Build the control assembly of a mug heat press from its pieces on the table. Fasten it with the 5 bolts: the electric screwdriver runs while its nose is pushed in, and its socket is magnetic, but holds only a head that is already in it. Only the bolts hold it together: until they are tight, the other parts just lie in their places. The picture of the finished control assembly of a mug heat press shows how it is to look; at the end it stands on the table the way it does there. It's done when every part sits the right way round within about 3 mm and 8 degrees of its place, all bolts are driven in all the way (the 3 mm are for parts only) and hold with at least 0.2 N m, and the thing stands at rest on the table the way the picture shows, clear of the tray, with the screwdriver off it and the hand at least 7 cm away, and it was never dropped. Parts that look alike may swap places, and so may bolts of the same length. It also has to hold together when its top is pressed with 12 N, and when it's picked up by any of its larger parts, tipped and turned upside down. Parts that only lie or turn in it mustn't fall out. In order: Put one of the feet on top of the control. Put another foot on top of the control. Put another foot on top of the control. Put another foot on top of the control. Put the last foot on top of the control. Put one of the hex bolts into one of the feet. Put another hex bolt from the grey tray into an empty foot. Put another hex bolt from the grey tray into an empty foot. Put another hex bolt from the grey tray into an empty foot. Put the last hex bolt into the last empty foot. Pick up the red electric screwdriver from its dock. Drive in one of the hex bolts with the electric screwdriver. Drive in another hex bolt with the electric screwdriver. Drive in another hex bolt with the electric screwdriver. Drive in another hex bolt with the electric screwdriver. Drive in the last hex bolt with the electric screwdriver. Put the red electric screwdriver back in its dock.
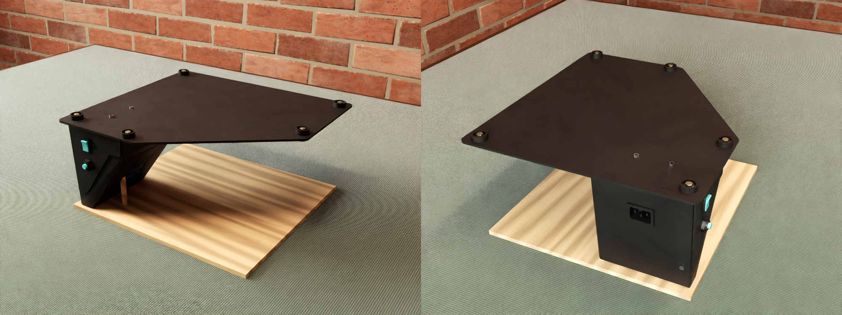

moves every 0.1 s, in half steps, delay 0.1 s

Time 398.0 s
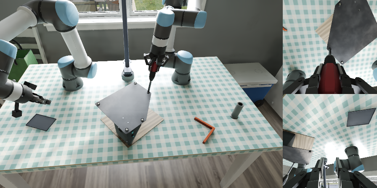C543 R386650400524582552409500542029 L516641453487599505401487496033

L500506500
hold
L500506500
L497506503497500497500
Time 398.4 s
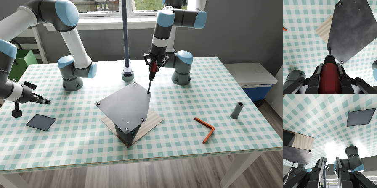C543 R386650400524582552409500542029 L516641453487599505401487496033

L491502505496500494500
L487500505497500492500
L488502503497500492500
L487504505497500492500
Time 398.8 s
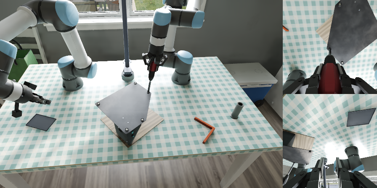C543 R386650400524582552409499542029 L514641454491600503400491496033

L487502505497500492500
L487502505497500492500
L487502505497500492500
L492504503
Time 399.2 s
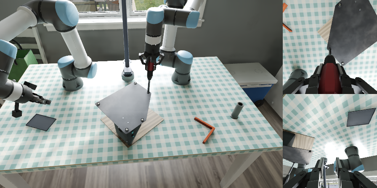C543 R386650400524582552409499542029 L511641455498600501400498497033

L497506501
L500506500
hold
L500506500
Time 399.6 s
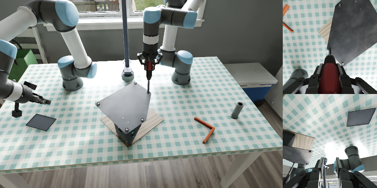C543 R386650400524582552409499542029 L510641456500600500400500497033

L500508500
hold
hold
hold
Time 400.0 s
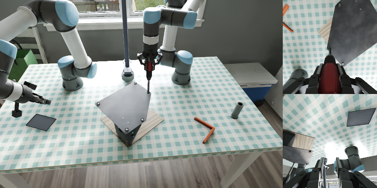C543 R386650400524582552409500542029 L510641456500600500400500497033

hold
L500508500
hold
hold
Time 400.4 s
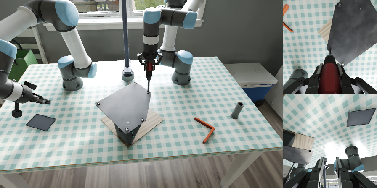C543 R386650400524582552409500542029 L510642456500600500400500497033

hold
hold
hold
hold
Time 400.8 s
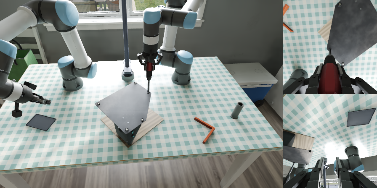C543 R386650400524582552409499542029 L510642456500600500400500497033

L500508500
hold
hold
hold
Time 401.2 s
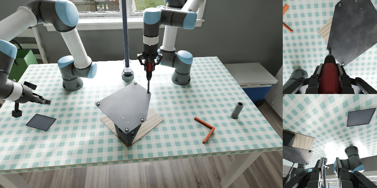C543 R386650400524582552409500542029 L510642456500600500400500497033

hold
hold
L500508500
hold
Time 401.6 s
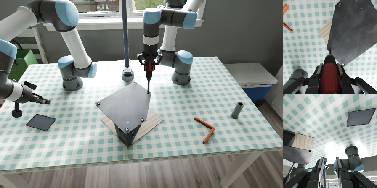C543 R386650400524582552409500542029 L510642456500600500400500497033

hold
hold
hold
hold
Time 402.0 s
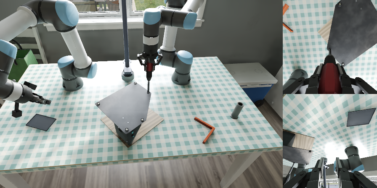C543 R386650400524582552409499542029 L510642456500600500400500496033

L499508502
hold
hold
hold
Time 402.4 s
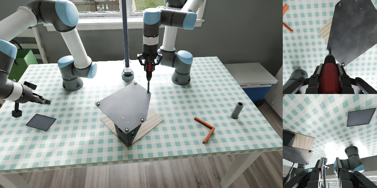C543 R386650400524582552409500542029 L510642456500600500400500497033

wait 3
L500508500
hold
hold
L500506500
hold
hold
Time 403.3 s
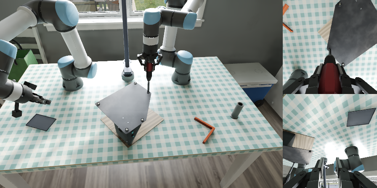C543 R386650400524582552409500542029 L510642456500600500400500497033

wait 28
L500504500
L500488500
L506474501
L529470498
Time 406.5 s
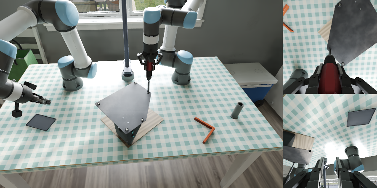C543 R386650400524582552409499542029 L510641456500600500400500497033

L556470492
L581482489
L598492486
L607496485
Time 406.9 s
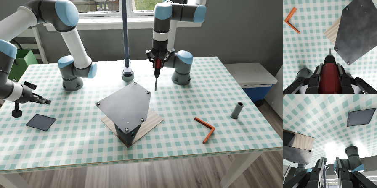C543 R386650400524582552409500542029 L524636454499600500400499497033

L607498485
L606498487
L604500486
L607498485
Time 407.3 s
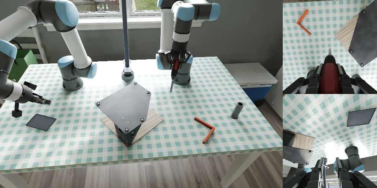C543 R386650400524582552409500542029 L547636451498600500400498497033

L607498485
L606498487500500496500
L604498486
L607498483
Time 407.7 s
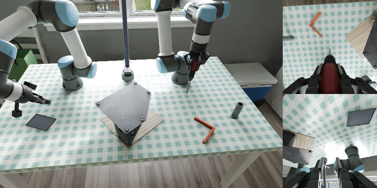C543 R386650400524582552409500542029 L570636448499600500400499497033

L609498484
L609498486
L607498483
L607500483
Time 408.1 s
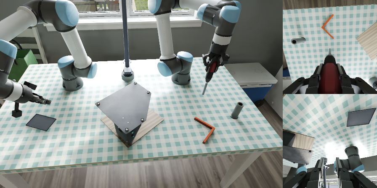C543 R386650400524582552409500542029 L594636445499600500400499497033

L604500486
L606498487
L607496485
L607496483
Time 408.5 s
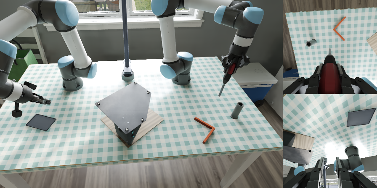C543 R386650400524582552409500542029 L617636442499600500400499497033

L605500484
L603504484
L593510486
L572526490
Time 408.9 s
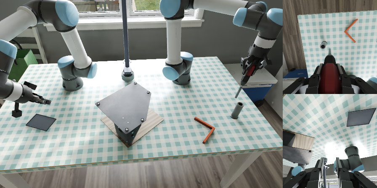C543 R386650400524582552409500542029 L640637438499600500400499497033

L546540494
L521552496
L505556498
L498560499
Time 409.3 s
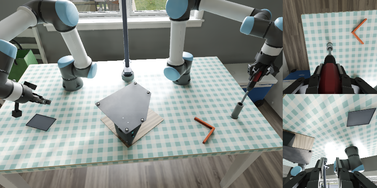C543 R386650400524582552409500542029 L649647437500600500400500497033

L498558499
L498558499
L500558500
L499554502
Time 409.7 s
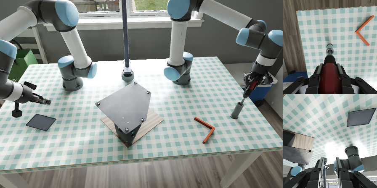C543 R386650400524582552409500542029 L649660437500600500400500497033

L497550501
L498538499
L500526500
L499516502
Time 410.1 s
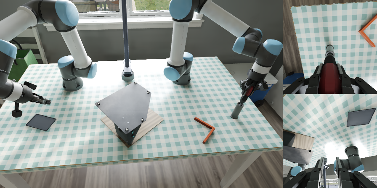C543 R386650400524582552409499542029 L649670437500600500400500497033

L499508502
hold
hold
L500498500
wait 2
L500500500
L500502500
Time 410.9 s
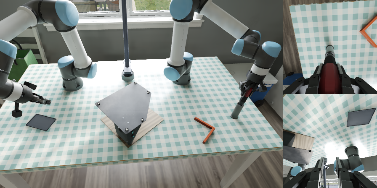C543 R386650400524582552409499542029 L648672437500600500400500497033

L500504500
L500504500
L500502500
L500502500
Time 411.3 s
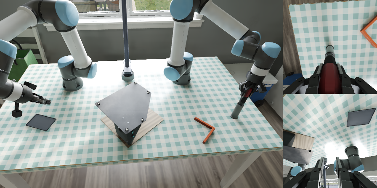C543 R386650400524582552409499542029 L648674437500600500400500497033

L500502500
L500504500
L500502500
L500502500
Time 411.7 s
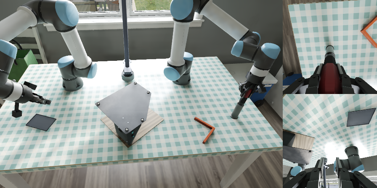C543 R386650400524582552409499542029 L648675437500600500400500497033

L500502500
L500504500
L500504500
hold
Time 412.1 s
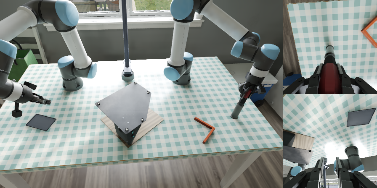C543 R386650400524582552409500542029 L648675437500600500400500497033

hold
hold
L500502500
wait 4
L500504500501500498527
hold
hold
hold
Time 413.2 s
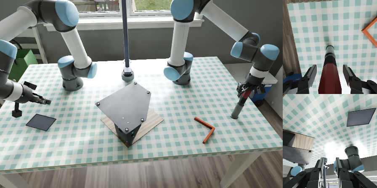C543 R386650400524582552409499542029 L648676437500600500400500497060

hold
L500490500
L500474500
L500456500
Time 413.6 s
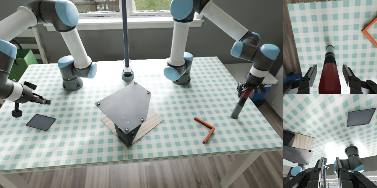C543 R386650400524582552409499542029 L648674437501600500400501497061

L500442500
L500436500
L500434500
L500440500
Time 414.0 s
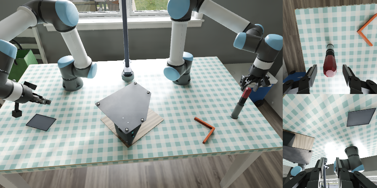C543 R386650400524582552409499542029 L648662437501600500400501497061

L500446500
L500458500
L501470498
L500482500
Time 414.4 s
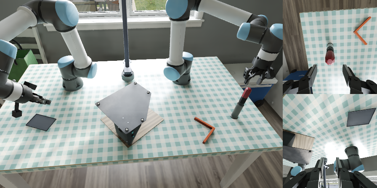C543 R386650400524582552409499542029 L648651437501600500400501497061

L500490500
L500494500
hold
hold
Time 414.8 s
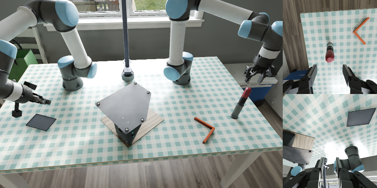C543 R386650400524582552409499542029 L648649437501600500400501497061

hold
hold
hold
hold
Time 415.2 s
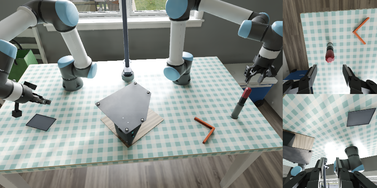C543 R386650400524582552409499542029 L648649437501600500400501497061

hold
hold
hold
hold
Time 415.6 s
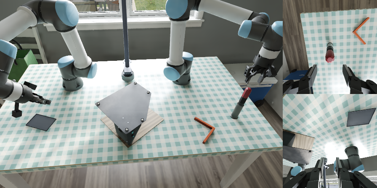C543 R386650400524582552409499542029 L648649437501600500400501497061

done
